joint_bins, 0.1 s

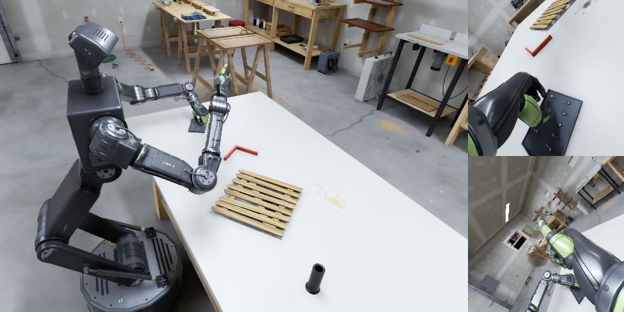R joints 58 21 -46 102 76 -27 77, 492 106 433, -25 96 7, 97 25 9, 0, tips 69 93 79, 22 41 73, 5 35 66, -11 33 64, -28 42 72. L joints 39 47 -27 57 94 -79 -78, 513 385 25, 0 -10 -99, -42 90 -9, 0, tips 17 -36 107, 19 -59 108, 7 -44 75, -10 -41 66, -21 -39 60. Torso joints 397. Base. Camera 76 -1099 942, 33 74 -59, 92 -38 4

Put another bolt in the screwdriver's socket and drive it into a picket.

128 128 128 128 128 128 128 1 128 128 128 128 128 128 128 128 128 128 128 128 128 128 128 128 128 128 128 128 128 128 0 128 128 128 128 128 128 128 128 128 128 128 128 128 128 128 128 125 148 122
